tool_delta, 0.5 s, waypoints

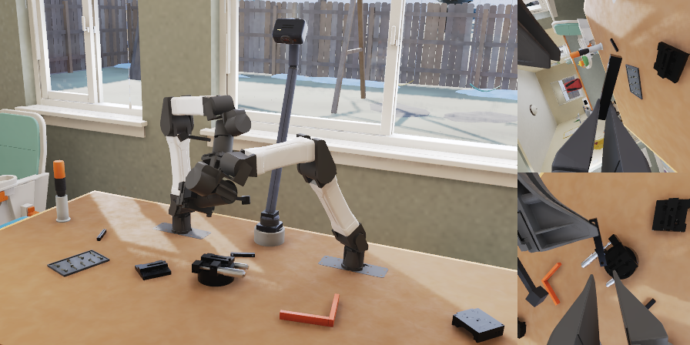R -136 461 1460, -8 85 -52, -69 33 64, 24. L -165 498 1393, -69 34 63, -7 84 -53, 10. Camera 728, 1 28 96, 100 -2 0

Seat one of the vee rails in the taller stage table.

R508497555509500501500 L500500500500500500490
